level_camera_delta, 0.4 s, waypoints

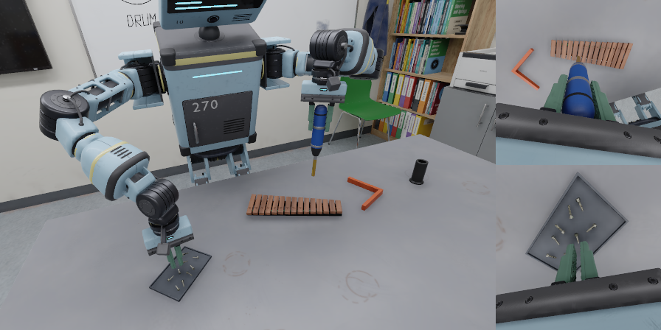R -227 550 481, 0 100 0, -90 0 -44, 8. L 182 278 697, -5 100 -2, -97 -4 24, 34. Base. Camera 585, -3 49 87, 100 7 0

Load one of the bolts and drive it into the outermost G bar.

R500500500500500500501 L453508485503505494486 B500500500
